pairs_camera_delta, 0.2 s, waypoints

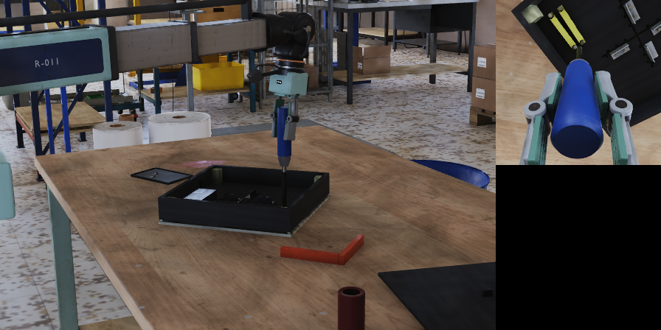R 78 -73 1820, -9 98 16, -61 -18 77, 31. Base. Camera 583, -2 -97 -25

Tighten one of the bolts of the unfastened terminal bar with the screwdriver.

position x=-1 y=-10 z=-6 rotation rx=+0.1 ry=+0.0 rz=+0.0 grip=-10 | base forward=+0 left=+0 turn_left=+0.0
